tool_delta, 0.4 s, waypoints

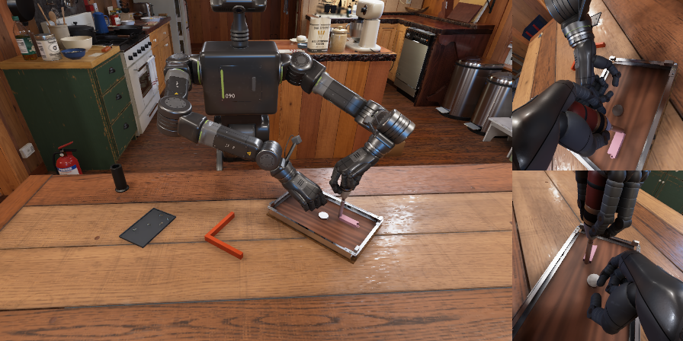R 181 599 742, 29 91 30, 72 0 -69, 4, tips 18 33 106, 18 61 108, 7 43 74, -10 41 66, -21 39 60. L 267 525 720, 4 100 5, 98 -4 20, 25, tips 15 -25 123, 24 -64 125, 6 -67 125, -11 -44 56, -22 -42 51. Base. Camera 658, 0 54 84, 100 0 0

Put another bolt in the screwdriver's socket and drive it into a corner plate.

R500500500500500500499t500500500i500500501m500500500r500500500l500500500 L500500507500499500485t494472489i498508498m500514495r500500500l501500500 B500500500
